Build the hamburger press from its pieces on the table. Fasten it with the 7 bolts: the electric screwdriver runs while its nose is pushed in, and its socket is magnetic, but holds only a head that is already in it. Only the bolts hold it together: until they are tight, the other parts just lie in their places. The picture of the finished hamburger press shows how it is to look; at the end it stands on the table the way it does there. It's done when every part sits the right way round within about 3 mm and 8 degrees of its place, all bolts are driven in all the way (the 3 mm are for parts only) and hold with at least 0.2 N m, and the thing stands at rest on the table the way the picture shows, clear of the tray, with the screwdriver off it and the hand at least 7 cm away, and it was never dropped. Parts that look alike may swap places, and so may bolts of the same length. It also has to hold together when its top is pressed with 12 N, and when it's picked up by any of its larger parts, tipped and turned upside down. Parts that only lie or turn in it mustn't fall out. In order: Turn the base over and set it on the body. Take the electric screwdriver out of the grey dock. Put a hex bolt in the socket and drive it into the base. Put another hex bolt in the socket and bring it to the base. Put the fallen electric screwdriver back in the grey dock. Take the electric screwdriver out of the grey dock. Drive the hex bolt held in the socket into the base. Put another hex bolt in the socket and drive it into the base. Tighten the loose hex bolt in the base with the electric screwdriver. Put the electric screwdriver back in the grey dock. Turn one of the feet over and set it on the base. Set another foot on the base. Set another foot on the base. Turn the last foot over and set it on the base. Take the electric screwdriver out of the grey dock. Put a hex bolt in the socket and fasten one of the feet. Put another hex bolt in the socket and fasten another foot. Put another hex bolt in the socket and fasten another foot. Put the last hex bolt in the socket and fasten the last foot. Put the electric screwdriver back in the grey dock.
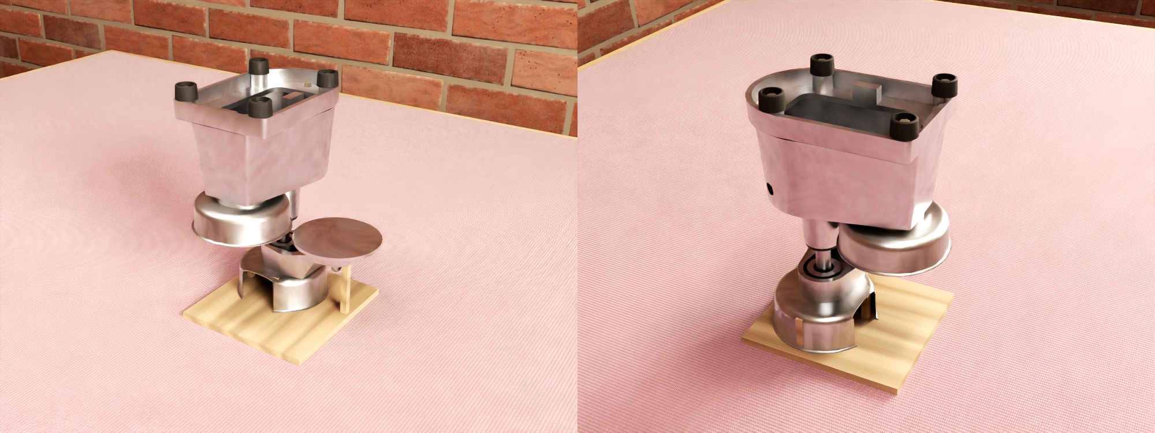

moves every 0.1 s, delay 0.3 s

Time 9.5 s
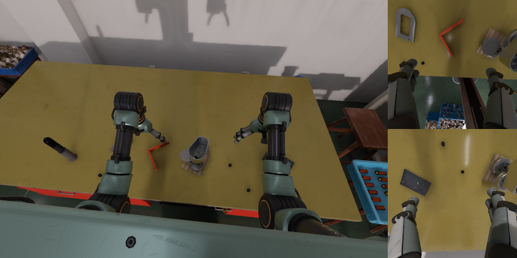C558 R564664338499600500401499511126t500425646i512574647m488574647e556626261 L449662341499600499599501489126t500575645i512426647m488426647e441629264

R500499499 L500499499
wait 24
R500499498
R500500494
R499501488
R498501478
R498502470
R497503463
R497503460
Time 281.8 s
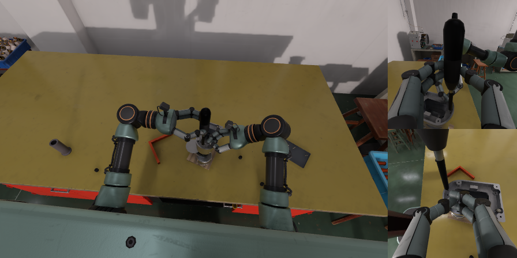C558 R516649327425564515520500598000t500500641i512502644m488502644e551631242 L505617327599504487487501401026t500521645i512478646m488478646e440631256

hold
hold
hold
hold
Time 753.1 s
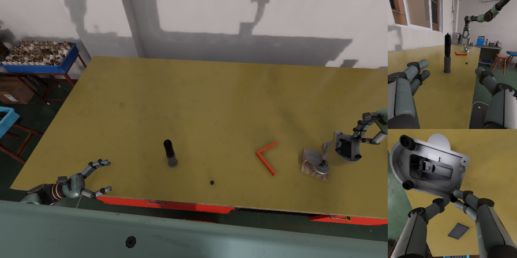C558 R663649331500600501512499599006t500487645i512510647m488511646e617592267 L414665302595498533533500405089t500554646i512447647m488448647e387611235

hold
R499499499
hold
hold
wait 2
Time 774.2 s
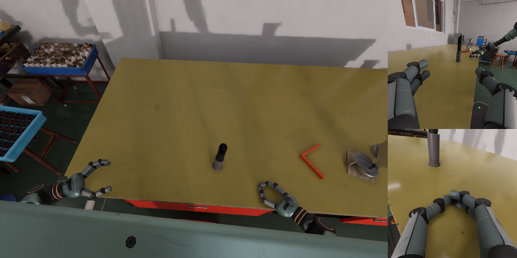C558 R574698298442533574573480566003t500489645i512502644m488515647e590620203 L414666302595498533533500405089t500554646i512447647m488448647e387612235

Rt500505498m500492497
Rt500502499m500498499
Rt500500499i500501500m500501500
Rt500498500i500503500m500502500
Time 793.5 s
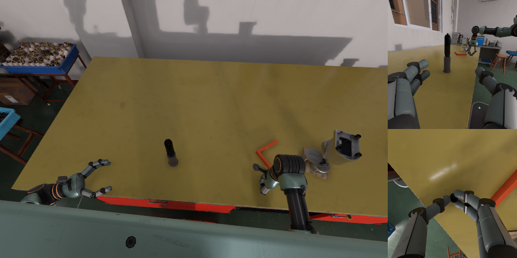C558 R573693298499600501549499587007t500488646i512511647m488512646e566631219 L413665302594499533533501406089t500554646i512447647m488448647e384612236

hold
hold
hold
hold
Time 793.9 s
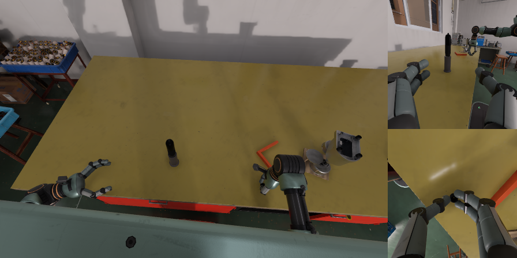C558 R575692298500600501549499587007t500488646i512511647m488512646e570631219 L414666302595498533533500405089t500554646i512447647m488448647e388611235

hold
hold
hold
hold
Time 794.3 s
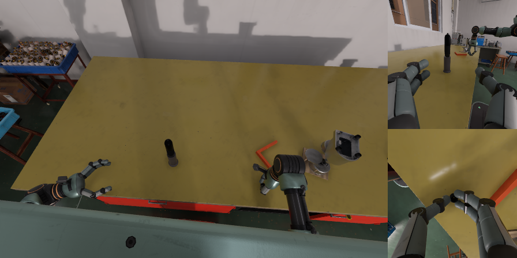C558 R574692298500600501549499587007t500488646i512511647m488512646e568631219 L414666302595498533533500405089t500554646i512447647m488448647e387611235

hold
hold
hold
hold
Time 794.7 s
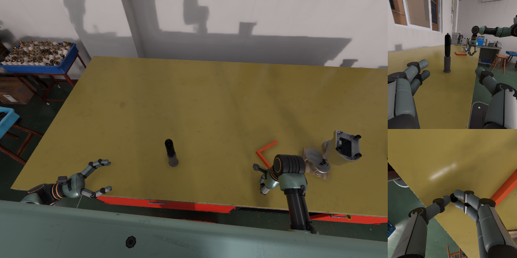C558 R574692298500600501549499587007t500488646i512511647m488512646e568631219 L414666302595498533533500405089t500554646i512447647m488448647e387611235

Ri500497499
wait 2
R501499499
R503495500500498500500
R506489502500495500500
R512480506500490500500
R517473509500486500500
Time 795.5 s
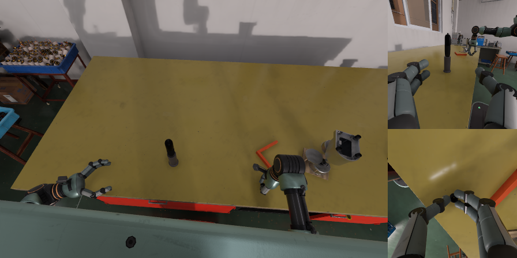C558 R574692298500600501549499587007t500488646i512511647m488512646e569631219 L414666302595498533533500405089t500554646i512447647m488448647e387611235

R522466512500482500500
R525461514500478500500
R528459515500476500500
R530461515500475500500
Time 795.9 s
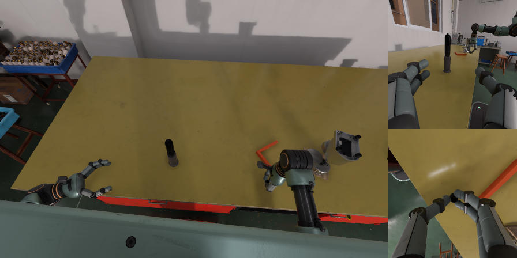C558 R580684300500600501535499594007t500488646i512511647m488512646e578629222 L414666302595498533533500405089t500554646i512447647m488448647e387611235

R531463516499474500500
R532465517499473500500
R533467518500472501500
R534469519500470501500
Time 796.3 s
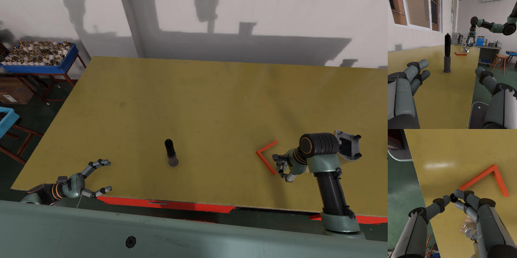C558 R591667307500600501500499600007t500488646i512511647m488512646e595623231 L414666302595498533533500405089t500554646i512447647m488448647e387612235

R535472519500469500500
R536474519500468500500
R537477519500468500500
R537481520500468499500
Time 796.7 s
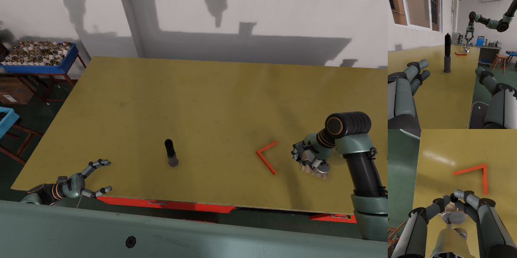C558 R605654315499600501460499592007t500488646i512511647m488512646e608614240 L414666302595498533533500405089t500554646i512447647m488448647e387612235

R537485520500467499500
R536488519500467500500
R535492519501468500500
R536494520501467499500
